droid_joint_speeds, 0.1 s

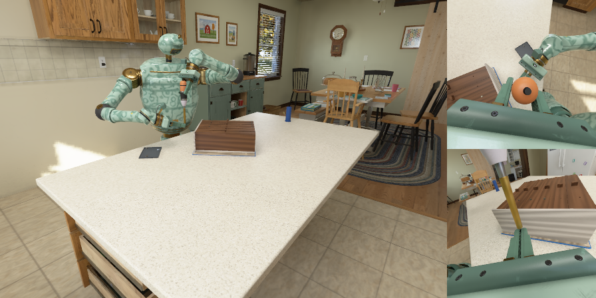R joints 61 38 -62 98 -76 52 -79, 505 -7 875, -1 95 -31, 100 1 0, 2. L joints 104 27 -66 108 118 -99 50, 505 4 1058, 25 -46 -85, -88 -48 0, 35. Torso joints 227. Base. Camera 1854 -268 1240, -88 33 -35, 35 94 0

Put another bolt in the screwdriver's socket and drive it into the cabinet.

[0.00, 0.00, 0.01, -0.01, 0.01, 0.01, -0.02, 0.97, 0.00, 0.00, 0.00, 0.00, 0.00, 0.00, 0.00, 1.00, 0.000, 0.000, 0.000, 0.00]
